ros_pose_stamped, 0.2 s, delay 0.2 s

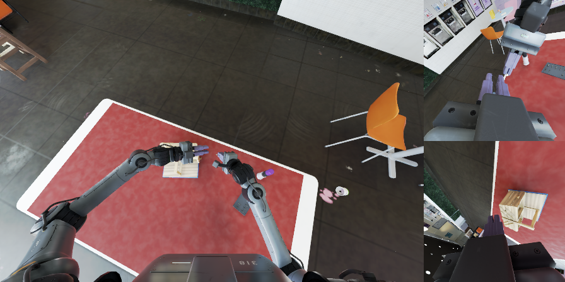R 419 -49 325, 59 36 -73, -80 9 -60, 2. L 428 31 390, 27 -89 -37, -82 -1 -57, 13. Base. Head 0 69. Camera 216 0 1049, 36 0 -93, 0 -100 0
right_pose: {position: {x: 0.4189, y: -0.0488, z: 0.3253}, orientation: {x: -0.668, y: 0.645, z: -0.094, w: 0.358}}
right_gripper: {position: 0.0019}
left_pose: {position: {x: 0.4282, y: 0.0312, z: 0.3903}, orientation: {x: 0.468, y: -0.683, z: 0.534, w: 0.171}}
left_gripper: {position: 0.0132}
base: {forward: 0.0000, left: 0.0000, turn_left: 0.000}
head: {pan: -0.001, tilt: 1.200}

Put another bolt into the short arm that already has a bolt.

right_pose: {position: {x: 0.4482, y: -0.0238, z: 0.3633}, orientation: {x: -0.703, y: 0.615, z: -0.066, w: 0.352}}
right_gripper: {position: 0.0015}
left_pose: {position: {x: 0.4339, y: 0.0206, z: 0.3835}, orientation: {x: 0.465, y: -0.685, z: 0.534, w: 0.173}}
base: {forward: 0.0001, left: 0.0000, turn_left: 0.000}
head: {pan: 0.001, tilt: 1.199}
